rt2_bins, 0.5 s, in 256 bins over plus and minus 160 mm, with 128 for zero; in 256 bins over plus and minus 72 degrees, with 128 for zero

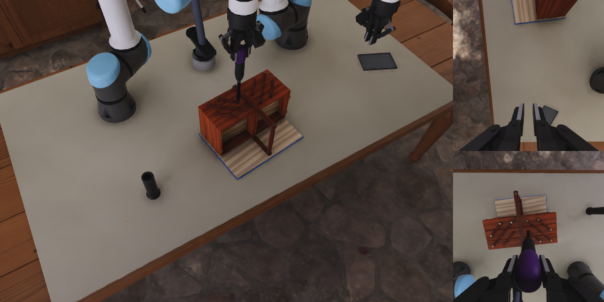R 394 -64 390, 0 -1 -100, 0 -100 1, 34. L 477 392 322, 0 1 -100, -100 0 0, 14. Camera 1093 -509 1119, -48 27 -83, 49 87 0

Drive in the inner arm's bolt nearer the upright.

0 128 128 126 128 128 128 182 128 128 128 128 128 128 213
